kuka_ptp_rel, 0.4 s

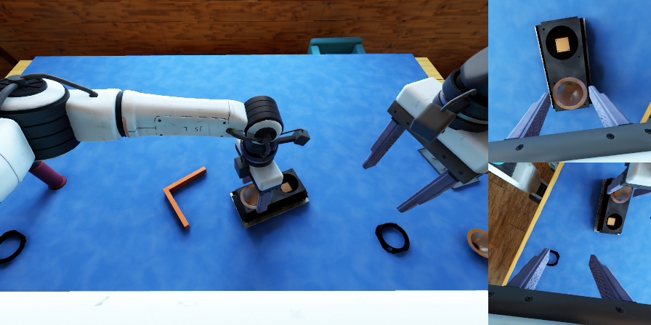R joints 82 64 -74 131 -87 99 -46, 341 -250 248, 1 0 -100, 93 37 0, 80. L joints 76 7 -99 86 -104 78 14, 411 -26 68, 0 1 -100, -92 -39 0, 77. Torso joints 409. Base. Head 0 56. Camera 141 0 605, 56 0 -83, 0 -100 0

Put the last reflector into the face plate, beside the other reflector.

L: PTP_REL {A1 3.75, A2 0.84, A3 2.86, A4 3.12, A5 3.25, A6 3.78, A7 1.02}
